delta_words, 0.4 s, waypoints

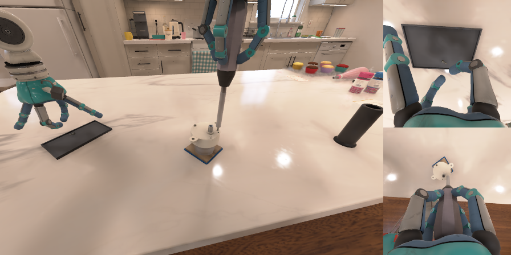R 60 34 260, -2 100 2, 86 3 -50, 25, tips 0 -17 122, 20 0 122, 0 21 122, -19 0 122. L -362 215 324, -1 100 0, 29 0 -96, 14, tips 0 14 111, 96 0 109, 0 -14 111, -93 0 111. Base. Head -5 35. Camera 262, 0 58 82, 100 0 0

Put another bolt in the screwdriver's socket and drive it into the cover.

R right 1 away 4 tipnear 1 close 15t502529479i458495464m506463471r536494472 L right 0 open 1t500500500i499500500m500500500r497500497 E501500
